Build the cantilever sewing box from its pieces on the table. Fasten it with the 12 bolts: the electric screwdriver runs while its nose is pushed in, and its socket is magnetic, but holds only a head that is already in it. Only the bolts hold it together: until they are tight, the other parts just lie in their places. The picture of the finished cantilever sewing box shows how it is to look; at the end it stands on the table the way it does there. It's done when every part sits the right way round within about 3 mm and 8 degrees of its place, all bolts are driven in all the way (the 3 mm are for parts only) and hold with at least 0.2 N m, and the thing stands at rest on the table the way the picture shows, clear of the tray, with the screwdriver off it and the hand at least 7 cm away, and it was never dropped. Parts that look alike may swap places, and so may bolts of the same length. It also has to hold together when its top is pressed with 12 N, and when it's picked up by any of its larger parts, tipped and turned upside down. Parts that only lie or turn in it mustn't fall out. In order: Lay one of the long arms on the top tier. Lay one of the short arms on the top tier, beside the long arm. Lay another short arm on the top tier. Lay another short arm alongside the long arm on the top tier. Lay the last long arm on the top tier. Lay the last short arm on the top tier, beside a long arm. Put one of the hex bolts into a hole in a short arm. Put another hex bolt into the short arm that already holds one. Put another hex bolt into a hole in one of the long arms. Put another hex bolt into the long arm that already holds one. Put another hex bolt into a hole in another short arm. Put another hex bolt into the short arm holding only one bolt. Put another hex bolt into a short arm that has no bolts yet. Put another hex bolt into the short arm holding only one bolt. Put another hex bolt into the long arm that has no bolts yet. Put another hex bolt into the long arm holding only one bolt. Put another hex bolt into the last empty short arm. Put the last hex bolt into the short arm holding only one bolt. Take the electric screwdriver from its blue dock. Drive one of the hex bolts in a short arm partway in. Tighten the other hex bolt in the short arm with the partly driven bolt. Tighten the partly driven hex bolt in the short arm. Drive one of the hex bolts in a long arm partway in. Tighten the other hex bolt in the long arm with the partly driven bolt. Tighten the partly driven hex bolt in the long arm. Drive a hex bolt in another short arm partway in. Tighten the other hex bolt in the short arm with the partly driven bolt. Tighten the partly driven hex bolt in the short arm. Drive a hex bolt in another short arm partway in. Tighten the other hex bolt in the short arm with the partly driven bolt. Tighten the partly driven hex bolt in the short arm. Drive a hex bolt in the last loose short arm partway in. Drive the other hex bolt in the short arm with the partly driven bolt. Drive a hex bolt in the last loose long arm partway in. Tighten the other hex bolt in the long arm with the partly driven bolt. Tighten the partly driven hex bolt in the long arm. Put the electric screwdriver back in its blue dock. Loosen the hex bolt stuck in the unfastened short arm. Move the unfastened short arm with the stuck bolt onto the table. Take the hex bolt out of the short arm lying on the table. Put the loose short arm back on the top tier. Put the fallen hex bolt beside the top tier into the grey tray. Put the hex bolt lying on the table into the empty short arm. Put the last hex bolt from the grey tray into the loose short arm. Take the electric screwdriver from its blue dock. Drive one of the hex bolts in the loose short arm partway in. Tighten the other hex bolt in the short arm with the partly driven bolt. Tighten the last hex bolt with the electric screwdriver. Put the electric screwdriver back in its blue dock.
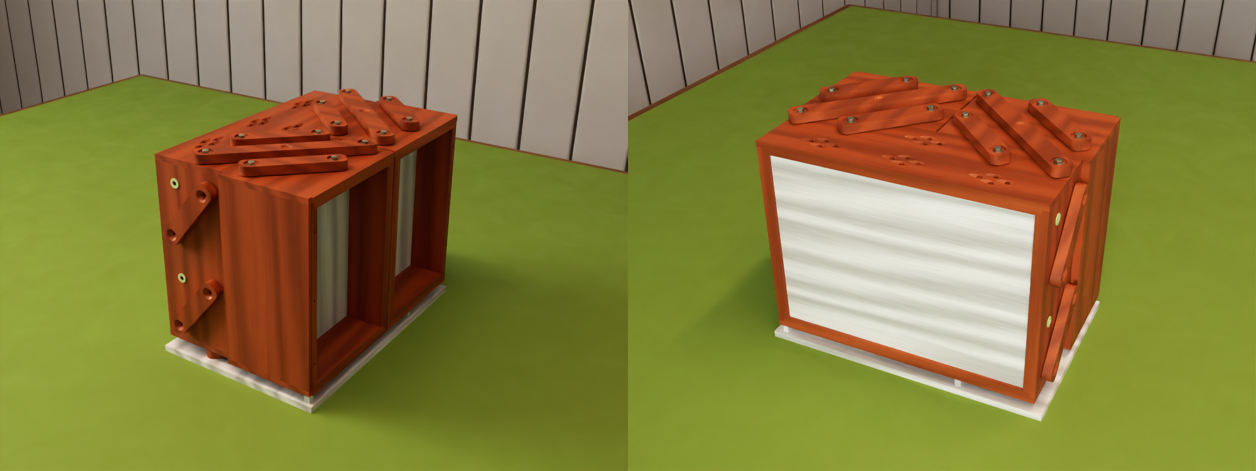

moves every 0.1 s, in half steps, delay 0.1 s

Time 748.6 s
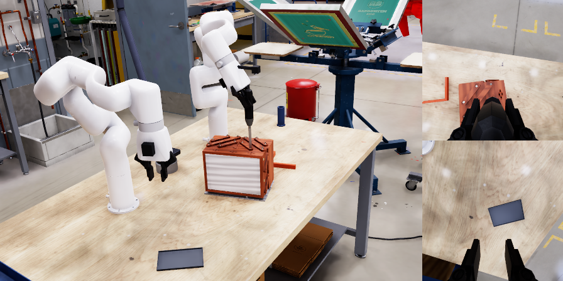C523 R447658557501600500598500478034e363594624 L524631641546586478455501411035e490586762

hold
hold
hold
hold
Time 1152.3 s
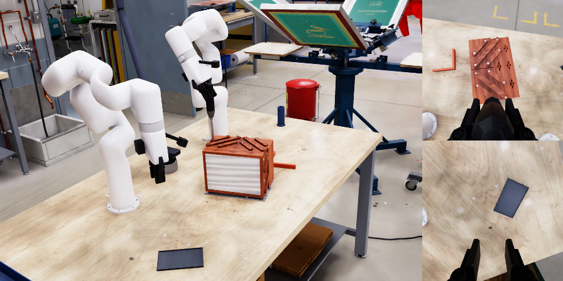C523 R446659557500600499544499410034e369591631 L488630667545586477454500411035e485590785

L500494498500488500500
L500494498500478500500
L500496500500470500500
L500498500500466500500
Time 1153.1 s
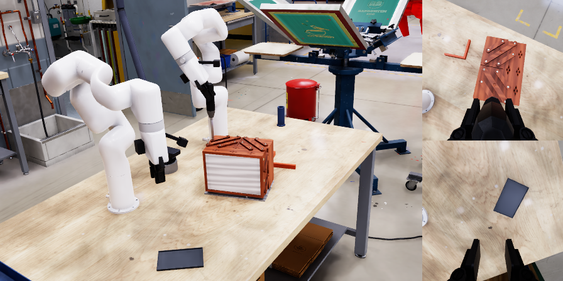C523 R446659557500600499544499410034e369591631 L488629667549587493486500401035e484587774

L500502500
L500504500
hold
L500502500
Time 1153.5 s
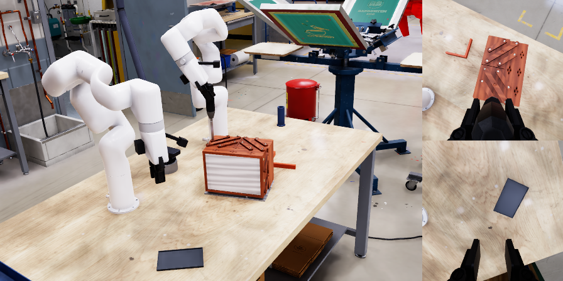C523 R446659557500600499544499410034e369591631 L488630667550587494488501401035e484587773

L500504500500500500500
hold
hold
L500502500
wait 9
L500500500
hold
hold
hold
hold
hold
hold
hold
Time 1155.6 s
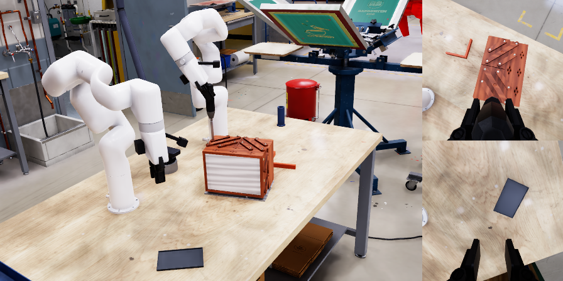C523 R446659557500600499544499410034e369591631 L488630667550587494488501401035e484587773

hold
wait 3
L500502502
L500508502
L500512504
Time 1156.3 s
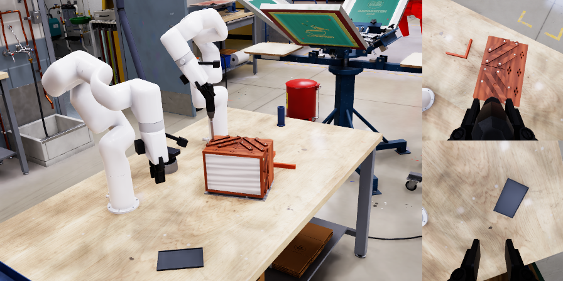C523 R446659557500600499544499410034e369591631 L488630667550587494488500401035e484587773

L500514504
hold
hold
L502510500
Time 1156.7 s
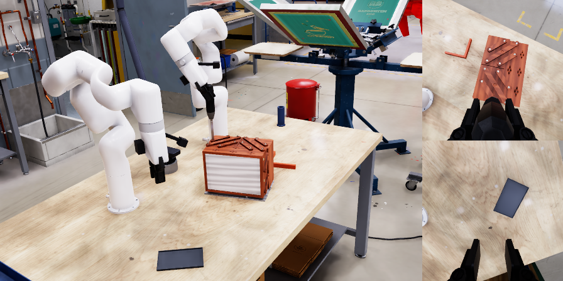C523 R446659557500600499544499410034e369591631 L488631668550586493487500401035e484588774

hold
hold
hold
hold
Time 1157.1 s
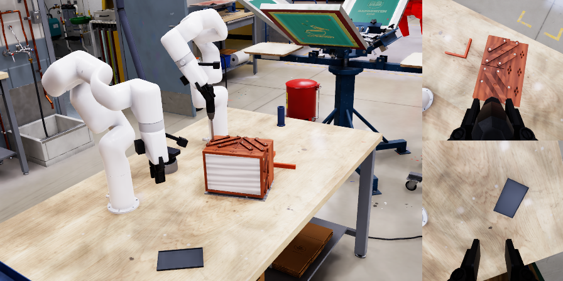C523 R446659557500600499544499410034e369591631 L488631667550586494487500401035e484587774

hold
L500510502
hold
L500508502
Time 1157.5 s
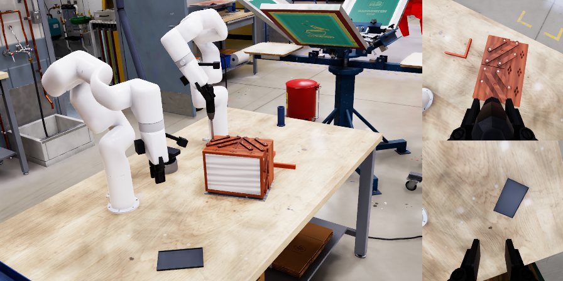C523 R446659557500600499544499410034e369591631 L488631667550586493488500401035e484587774

L500502500
L500498498
L502498498
L500498498
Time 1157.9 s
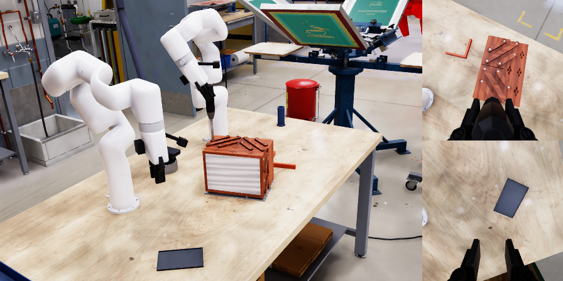C523 R446659557500600499544499410034e369591631 L488631667550586494488500401035e484587774

hold
L500500500
hold
hold
hold
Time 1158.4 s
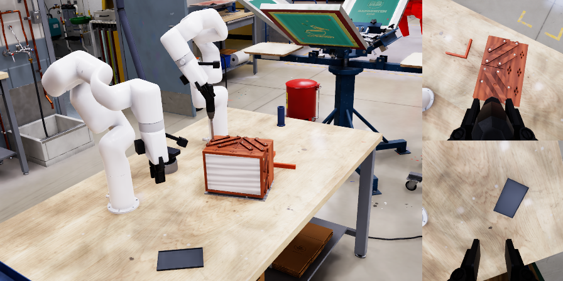C523 R446659557500600499544499410034e369591631 L488631667550587494488500401035e484587773

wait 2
L500502500
L500506502
L500510502
L500512502
L500512502
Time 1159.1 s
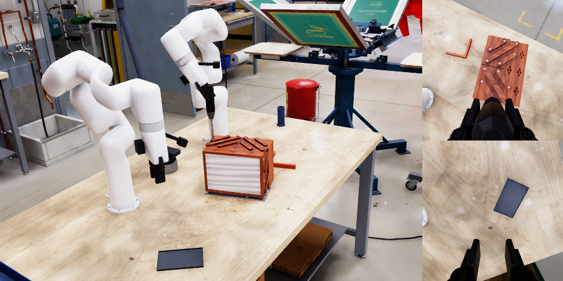C523 R446659557500600499544499410034e369591631 L488631667550586494488500401035e484587774

L500512502
hold
L502510502
hold
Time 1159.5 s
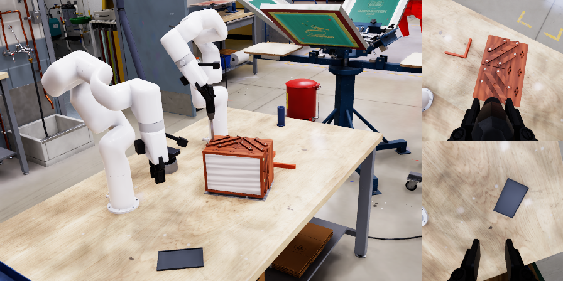C523 R446659557500600499544499410034e369591631 L488632667550586493488500401035e484587774

hold
hold
L500510502
hold
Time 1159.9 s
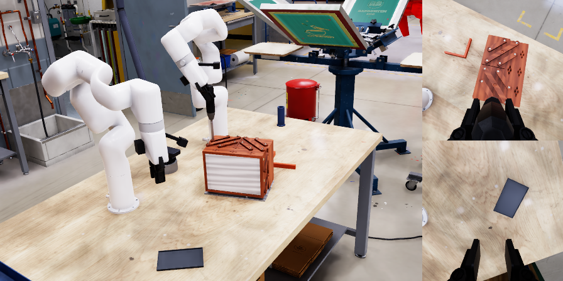C523 R446659557500600499544499410034e369591631 L488632667550586493487500401035e484588774

hold
hold
hold
hold
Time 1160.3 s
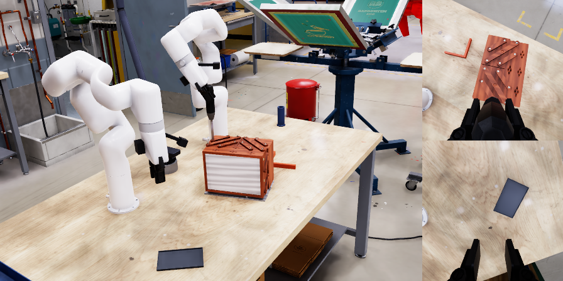C523 R446659557500600499544499410034e369591631 L488632668550586493487500401035e484588774

hold
L500510502
L502512502
L500510502
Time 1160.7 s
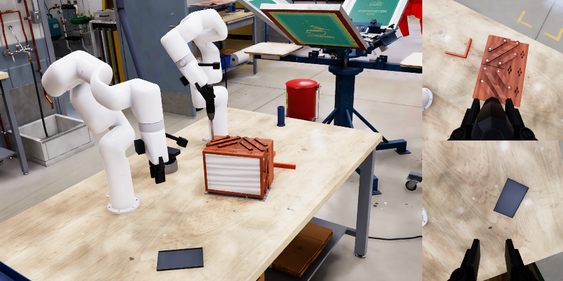C523 R446659557500600499544499410034e369591631 L488632668550586493488500401035e484588774

hold
hold
L502510500
hold
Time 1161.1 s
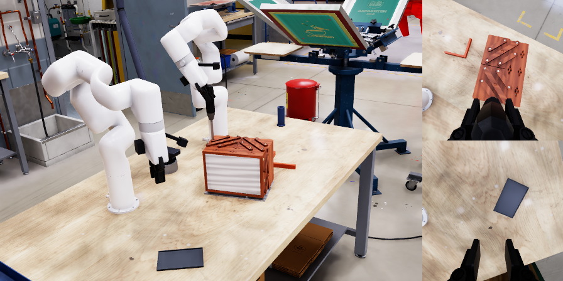C523 R446659557500600499544499410034e369591631 L488632668550586493487500401035e484588774

L502510500
hold
hold
L502512502
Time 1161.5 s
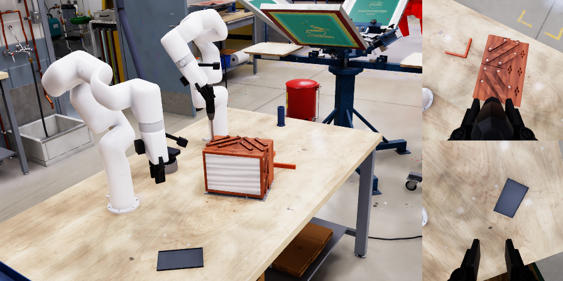C523 R446659557500600499544499410034e369591631 L488632667550587494487500401034e484587774

hold
hold
hold
hold
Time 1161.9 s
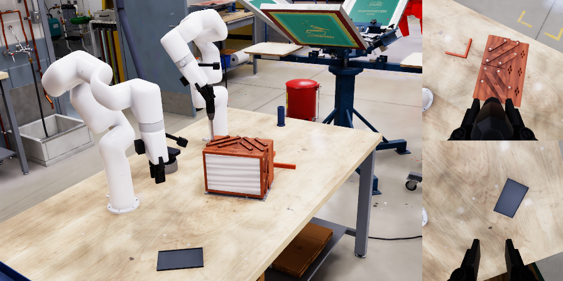C523 R446659557500600499544499410034e369591631 L488632668550586494487500401034e484587774

hold
hold
hold
hold
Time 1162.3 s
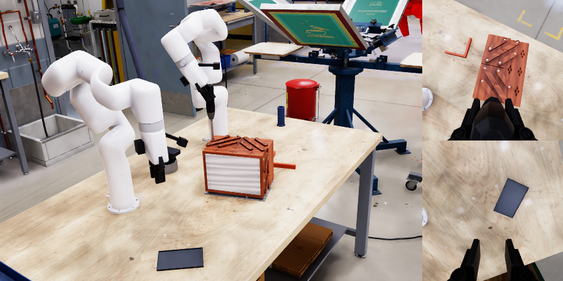C523 R446659557500600499544499410034e369591631 L488633668549587494488500401033e484587774

L500506500
L500500498
L500494498
L500492498
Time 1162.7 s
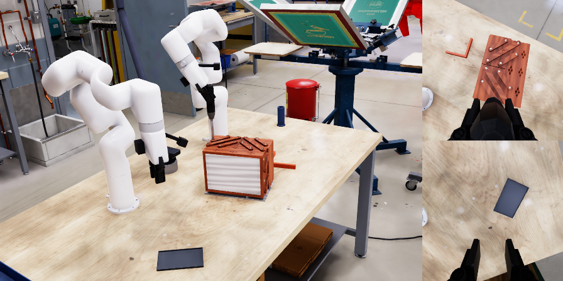C523 R446659557500600499544499410034e369591631 L488632668550586494488500401034e484587774

L500492498
hold
hold
hold
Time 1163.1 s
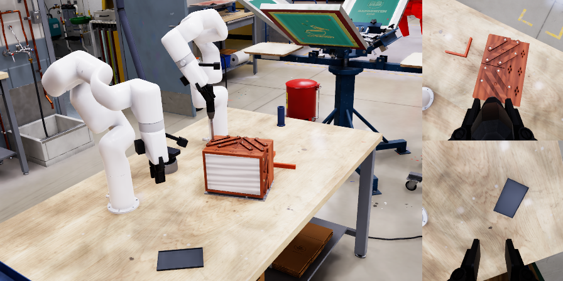C523 R446659557500600499544499410034e369591631 L488632667549587494488501401033e484587774

L502494500
hold
hold
L500494500
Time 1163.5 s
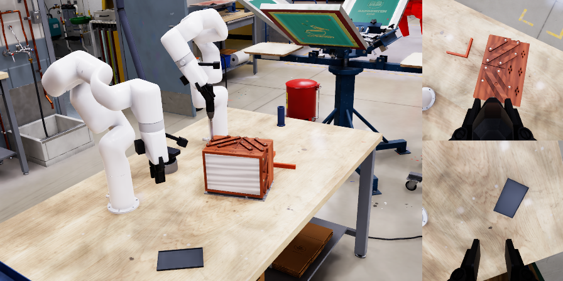C523 R446659557500600499544499410034e369591631 L488631667549587495487502401032e484587773

L500486502
L502474504
L504466504498504498500
L519470508500512500500
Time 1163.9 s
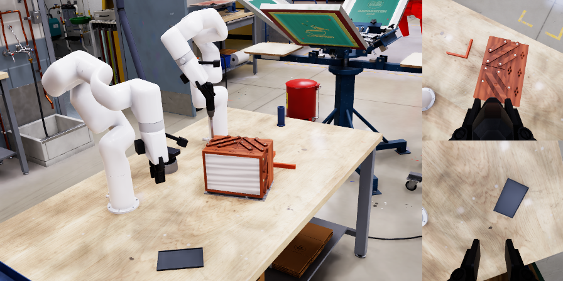C523 R446659557500600499544499410034e369591631 L488629668550587494487501401032e484587773

L536476517500522500500
L552484523500532500500
L557490525500538500500
L554496523500534500500
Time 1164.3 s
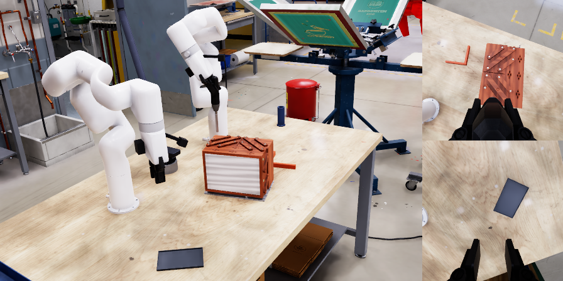C523 R446659557500600499544499410034e369591631 L494624670548587487474501404032e484589782

L542498518500526500500
L523498512498516500500
L511496505
L502498502500502500500
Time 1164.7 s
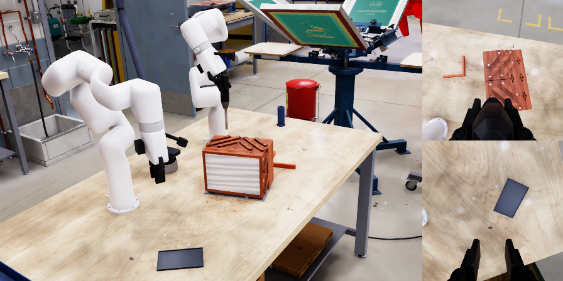C523 R446659557500600499544499410034e369591631 L503624674545587478455500410032e485592792

hold
hold
hold
hold
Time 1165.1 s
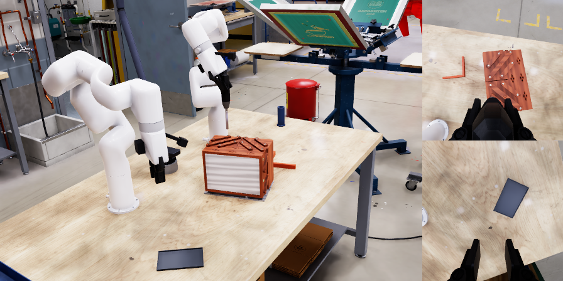C523 R446659557500600499544499410034e369591631 L504624674545587477455500411032e485592793

hold
hold
hold
hold
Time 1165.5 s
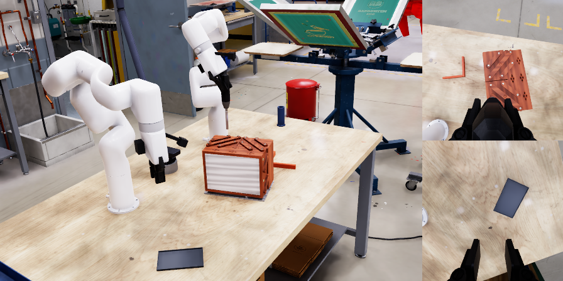C523 R446659557500600499544499410034e369591631 L504624674545587477455500411032e485592793

hold
hold
hold
hold
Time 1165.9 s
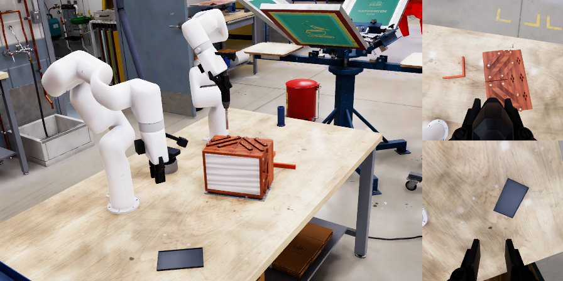C523 R446659557500600499544499410034e369591631 L503624674545587477455500411032e485592793

hold
hold
hold
hold
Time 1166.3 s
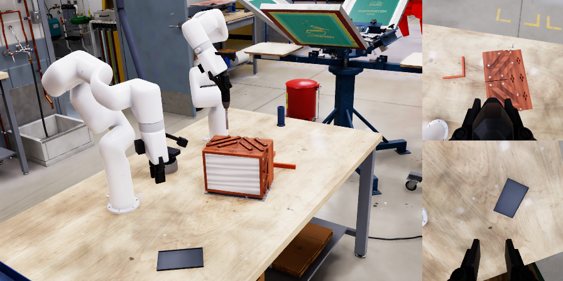C523 R446659557500600499544499410034e369591631 L503624674545587477455500411032e485592793

L498502502
L494510505
L492516505
L492518505
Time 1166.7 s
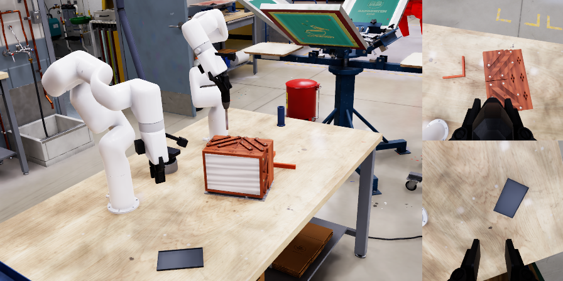C523 R446659557500600499544499410034e369591631 L503625675545587478455500411032e485593793

L494516503
L496516502
L498512500
L500510500
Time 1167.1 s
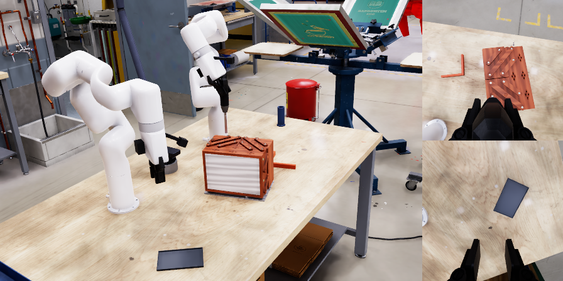C523 R446659557500600499544499410034e369591631 L502629675545587478455500411032e485593794

L500506500
hold
L500502500
L500504500
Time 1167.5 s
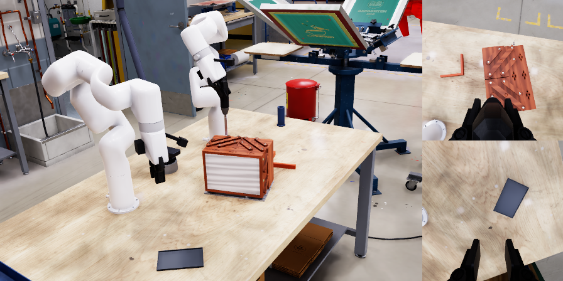C523 R446659557500600499544499410034e369591631 L502631675545586477455500411032e485593795

L500506500
hold
hold
hold
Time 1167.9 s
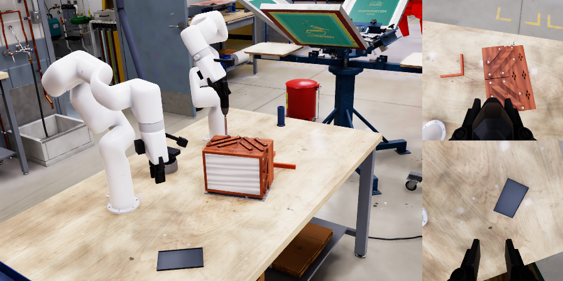C523 R446659557500600499544499410034e369591631 L502631675545586477455500411032e485593795

hold
hold
L500502500
hold
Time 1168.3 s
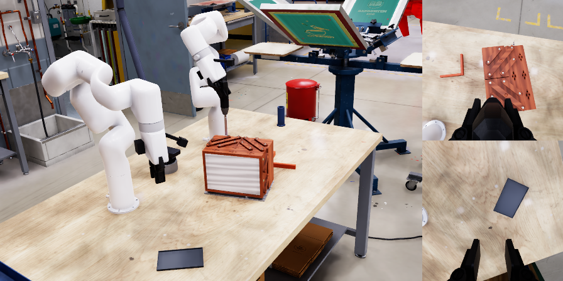C523 R446659557500600499544499410034e369591631 L502631675545586477455500411032e485593795

hold
hold
hold
hold
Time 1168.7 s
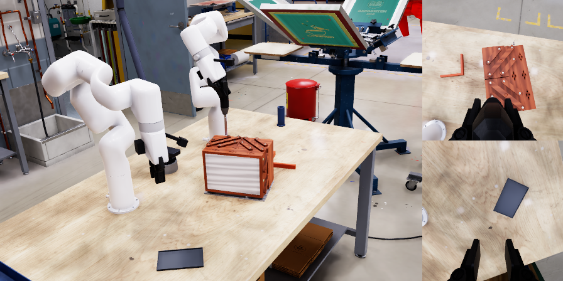C523 R446659557500600499544499410034e369591631 L502631675545586477455500411032e485593795

L502502502
hold
hold
hold
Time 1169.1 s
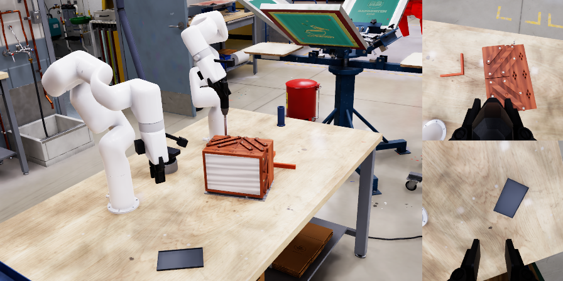C523 R446659557500600499544499410034e369591631 L502631675544587478455500411032e485593795

hold
Le512498499
hold
hold
